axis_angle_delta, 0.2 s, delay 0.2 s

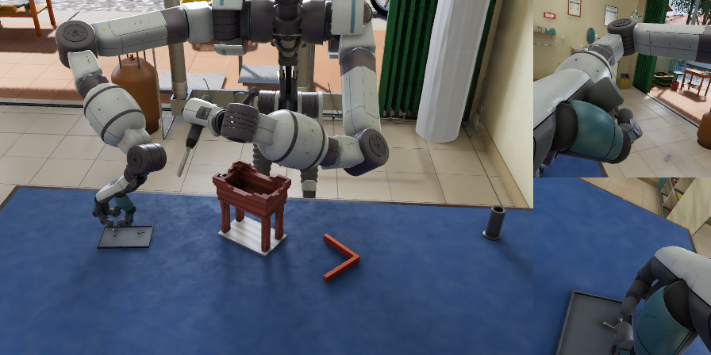R 627 -472 787, 12 3 -99, -19 -98 -5, 2, tips 25 42 133, 27 75 135, 9 54 93. L 514 -213 1085, -73 -12 -68, 13 94 -31, 0, tips 48 -80 125, 30 -52 80, 7 -50 80. Base. Camera 1868 71 1803, -83 -7 -55, -8 100 0

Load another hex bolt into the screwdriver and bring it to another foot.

right position: 0.6 0.0 -1.5; rotation: -0.62 0.62 -0.48 1.1; gripper: 0.2; thumb: 0.0 0.0 0.0; index: 0.0 0.0 0.0; middle: 0.0 0.0 -0.1
left position: 0.0 0.0 0.1; rotation: -0.01 -1.00 -0.01 0.5; thumb: -0.4 -0.9 -0.7; index: 0.1 -0.5 -1.1; middle: 0.1 -0.2 -0.5
base: 0.0 0.0 0.0
